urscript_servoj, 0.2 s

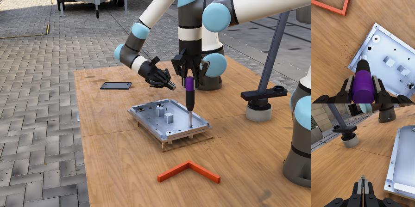R joints -13 10 128 77 62 32, 308 -223 858, -64 63 -43, 76 59 -27, 2. L joints 29 -12 119 106 89 74, 329 111 985, -1 -2 -100, 71 -70 0, 31. Camera 708 1235 1393, -21 -90 -38, -97 24 -4
servoj([-0.2245, 0.1749, 2.2370, 1.3486, 1.0784, 0.5608]) # right
rq_move(251) # right
servoj([0.5084, -0.2106, 2.0726, 1.8565, 1.5490, 1.2978]) # left
rq_move(162) # left

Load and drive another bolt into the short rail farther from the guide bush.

servoj([-0.1439, 0.2491, 2.2448, 1.2493, 0.9502, 0.3570]) # right
rq_move(255) # right
servoj([0.5062, -0.2098, 2.0815, 1.8678, 1.5459, 1.2952]) # left
rq_move(255) # left
